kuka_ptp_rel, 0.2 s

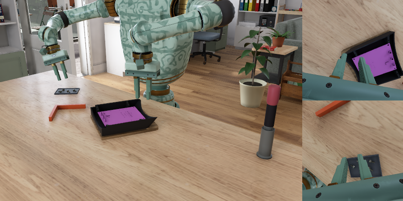R joints 75 57 -80 106 -114 82 -20, 462 -217 855, -2 35 -93, 67 -69 -28, 24. L joints 108 60 -109 97 -115 93 33, 503 355 914, 0 0 -100, 42 -91 0, 29. Torso joints 287. Base. Camera 1222 1035 1284, -69 -62 -37, -66 75 0

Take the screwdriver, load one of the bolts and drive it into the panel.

R: PTP_REL {A1 1.64, A2 0.86, A3 -3.15, A4 1.74, A5 -4.18, A6 1.36, A7 -7.50}
R: GRIP(18.2)
L: PTP_REL {A1 3.28, A2 6.21, A3 -1.73, A4 1.06, A5 -0.42, A6 1.86, A7 -15.84}
L: GRIP(33.7)
